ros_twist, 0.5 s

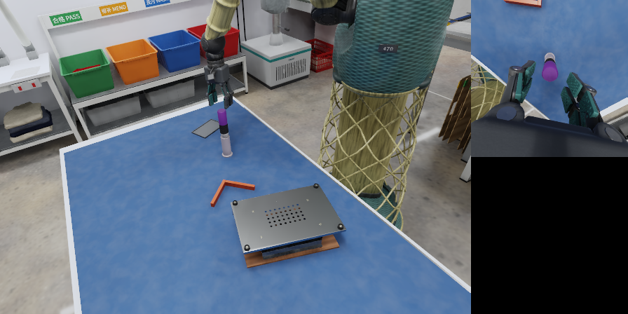R 394 -571 267, 2 0 -100, -13 -99 -1, 60. Base. Camera 1362 -61 831, -71 -35 -61, -37 92 -9

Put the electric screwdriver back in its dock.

twist: {linear: {x: 0.000, y: 0.000, z: 0.057}, angular: {x: 0.00, y: 0.00, z: 0.00}}
gripper: {position: 0.060}
cmd_vel: {linear: {x: 0.000, y: 0.000}, angular: {z: 0.000}}
